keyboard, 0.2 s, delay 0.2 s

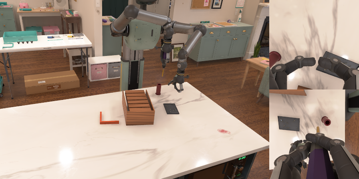R 274 636 1729, 0 100 1, -28 -1 96, 23, tips 0 -11 144, 23 -7 141, 0 30 146, -23 -7 141. L 394 870 1690, -3 100 5, 39 6 -92, 4, tips 0 17 127, 23 -98 133, 0 -5 127, -23 -100 131. Base. Camera 1729, 2 46 89, 100 -5 0

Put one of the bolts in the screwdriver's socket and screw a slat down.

R> a1 x14 L> r1 z4 thumb 0 -3 0 index 0 -5 -3 ring 0 -4 -3 B 19 -20 0.0
